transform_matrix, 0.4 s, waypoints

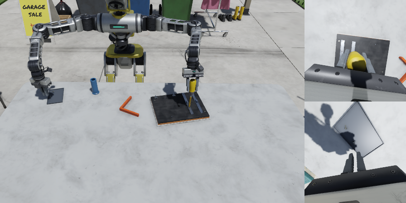R 457 -451 53, 0 0 -100, 24 97 0, 10. L 549 451 171, 37 3 -93, 9 -100 0, 37. Base. Camera 1570 227 978, -75 0 -66, -1 100 0
right matrix: -0.970 0.241 -0.005 0.457 0.241 0.971 0.000 -0.451 0.005 -0.001 -1.000 0.053; gripper: 0.010
left matrix: 0.926 0.093 0.367 0.549 0.086 -0.996 0.035 0.451 0.369 -0.001 -0.929 0.171; gripper: 0.037
base: 0.000 0.000 0.000

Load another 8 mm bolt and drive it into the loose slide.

right matrix: -0.971 0.241 -0.004 0.456 0.241 0.971 0.000 -0.451 0.004 -0.001 -1.000 0.053
left matrix: 0.926 0.093 0.367 0.548 0.086 -0.996 0.035 0.451 0.369 -0.001 -0.930 0.170; gripper: 0.027
